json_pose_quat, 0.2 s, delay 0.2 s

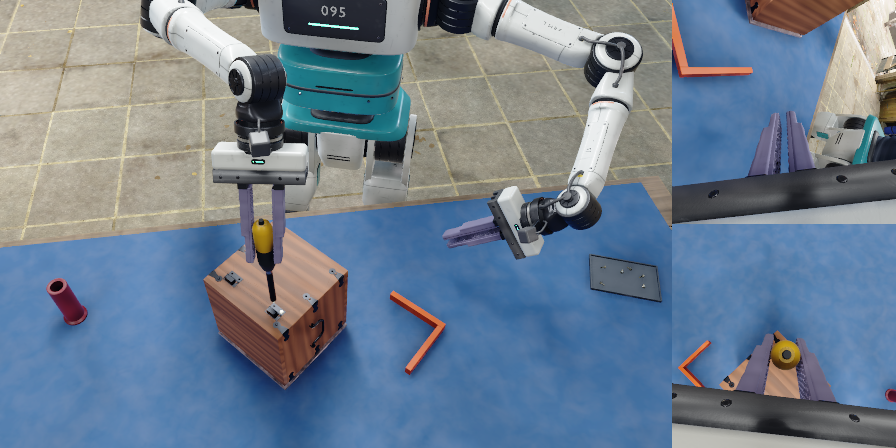R 667 -13 375, 45 7 -89, 14 -99 0, 30. L 408 291 150, -12 -74 -66, -38 -58 72, 9. Base. Camera 1166 181 1091, -62 -11 -78, -17 98 1
{"right": {"position": [0.667, -0.013, 0.375], "rotation": [0.019, -0.970, -0.069, -0.233], "gripper": 0.030}, "left": {"position": [0.408, 0.291, 0.150], "rotation": [0.412, 0.888, -0.203, 0.026], "gripper": 0.009}, "base": [0.000, 0.000, 0.000]}

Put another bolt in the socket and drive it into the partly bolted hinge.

{"right": {"position": [0.667, -0.012, 0.368], "rotation": [0.019, -0.970, -0.070, -0.234], "gripper": 0.000}, "left": {"position": [0.390, 0.385, 0.131], "rotation": [0.318, 0.945, 0.036, -0.068]}}
